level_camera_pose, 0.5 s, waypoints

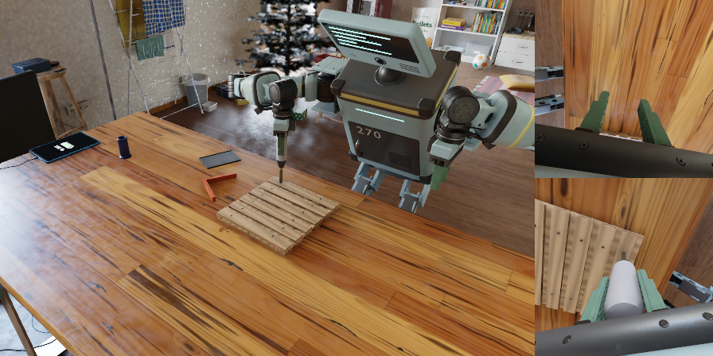R 54 653 1245, 0 100 0, 15 0 99, 37. L 443 551 880, 0 100 1, -63 1 -77, 41. Base. Camera 818, 0 53 85, 100 -1 0
R514663561500600500515500599037 L611638470500600501437501423041 B500500500

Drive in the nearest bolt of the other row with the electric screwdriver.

R514659561501600500515500599027 L611638470500600501437500423041
